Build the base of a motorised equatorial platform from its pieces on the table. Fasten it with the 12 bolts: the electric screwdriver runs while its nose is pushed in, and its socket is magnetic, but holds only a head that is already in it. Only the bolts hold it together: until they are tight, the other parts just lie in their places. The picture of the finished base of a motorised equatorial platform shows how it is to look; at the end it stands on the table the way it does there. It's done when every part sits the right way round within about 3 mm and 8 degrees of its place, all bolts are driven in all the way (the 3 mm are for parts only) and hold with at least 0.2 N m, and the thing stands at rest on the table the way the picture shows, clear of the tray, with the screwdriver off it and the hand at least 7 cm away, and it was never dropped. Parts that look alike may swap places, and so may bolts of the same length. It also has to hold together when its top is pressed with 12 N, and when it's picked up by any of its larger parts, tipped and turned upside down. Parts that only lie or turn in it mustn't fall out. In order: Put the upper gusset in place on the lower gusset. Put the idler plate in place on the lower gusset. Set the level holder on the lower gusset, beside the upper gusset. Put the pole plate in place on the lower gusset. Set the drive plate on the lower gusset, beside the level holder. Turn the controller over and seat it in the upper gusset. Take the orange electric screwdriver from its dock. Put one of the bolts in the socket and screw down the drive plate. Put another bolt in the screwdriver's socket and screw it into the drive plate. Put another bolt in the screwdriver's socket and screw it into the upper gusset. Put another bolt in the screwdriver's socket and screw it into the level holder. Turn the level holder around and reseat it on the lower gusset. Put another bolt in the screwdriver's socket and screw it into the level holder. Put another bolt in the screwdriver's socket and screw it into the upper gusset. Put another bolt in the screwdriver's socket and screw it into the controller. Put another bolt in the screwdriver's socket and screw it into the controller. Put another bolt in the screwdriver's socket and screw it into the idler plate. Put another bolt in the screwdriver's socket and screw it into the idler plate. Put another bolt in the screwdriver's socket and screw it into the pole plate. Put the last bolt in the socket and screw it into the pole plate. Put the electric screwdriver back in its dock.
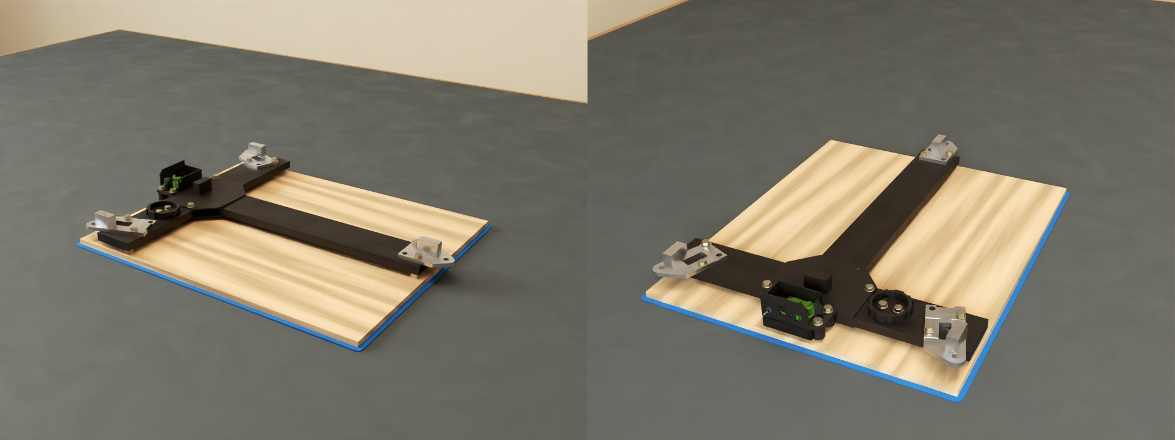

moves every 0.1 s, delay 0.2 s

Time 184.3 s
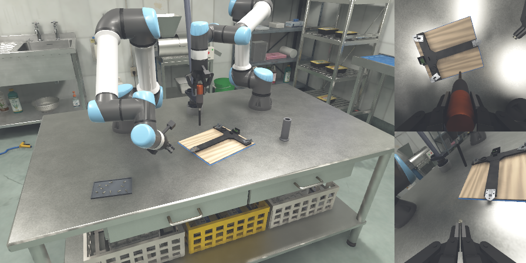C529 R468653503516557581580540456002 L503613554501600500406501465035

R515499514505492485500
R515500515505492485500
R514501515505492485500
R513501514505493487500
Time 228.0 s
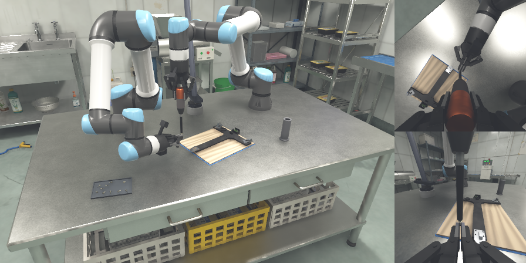C529 R481653518562521575577500436002 L483606519500600501404500526035

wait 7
L500500500500493500500
L500500500500475500500
L500500500500461500500
L501500500500455500500
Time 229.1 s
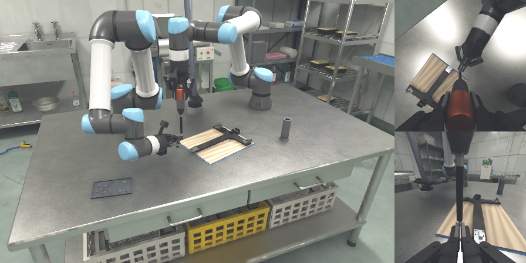C529 R481653518562521575577500436002 L483606519500600501401500517035

L501500500500459500500
L500500500500476500500
L500500500500496500500
L500500500500511500500
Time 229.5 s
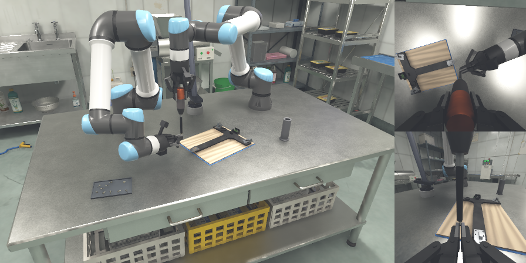C529 R481653518562521575577500436002 L483606519500600500410500457035

L500500500500516500500
L500500500500504500500
L500500500500492500500
L500500500500495500500
